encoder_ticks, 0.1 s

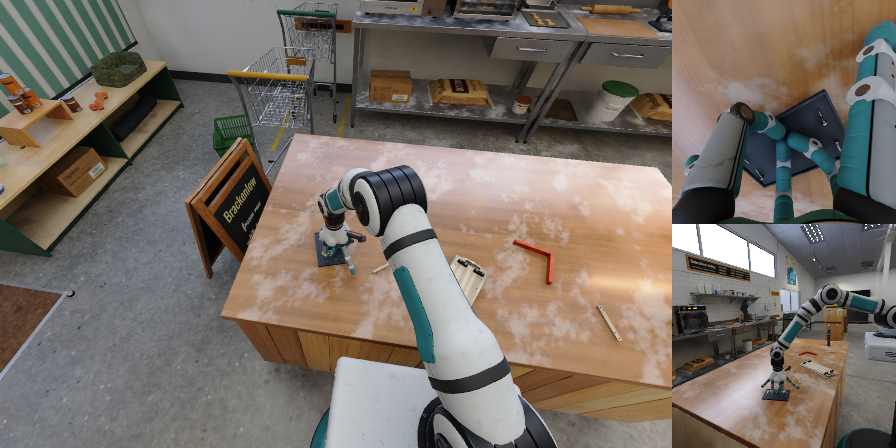R joints -29 63 79 -5 39 -78, 604 284 4, 2 -5 -100, -34 94 -5, 7, tips 0 -11 132, 111 -36 131, 7 10 133, -7 9 133, -112 -36 130. Torso joints 720. Base. Camera 18 200 900, 61 9 -78, 15 -99 0
1721,2768,2942,1994,2487,1164,7,0,-11,132,111,-36,131,7,10,133,-7,9,133,-112,-36,130,720,0,0,2048

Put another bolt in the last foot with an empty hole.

1721,2772,2941,1995,2485,1163,3,0,-9,130,107,-35,135,5,8,130,-5,7,130,-107,-35,134,720,0,0,2048
